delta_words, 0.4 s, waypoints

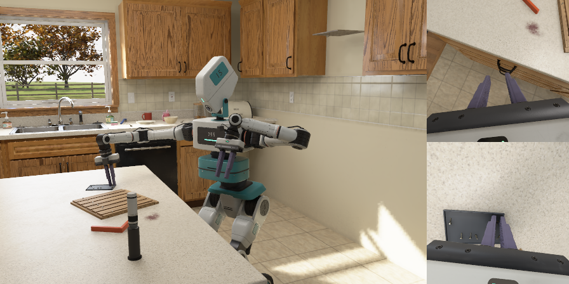R -584 577 2102, 14 99 0, 99 -14 0, 11. L 34 423 1663, -26 91 -33, -79 0 61, 40. Base. Camera 594, 0 16 99, 100 1 0

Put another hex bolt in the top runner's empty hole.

R up 4 tipaway 0 close 11 L right 0 B500500500
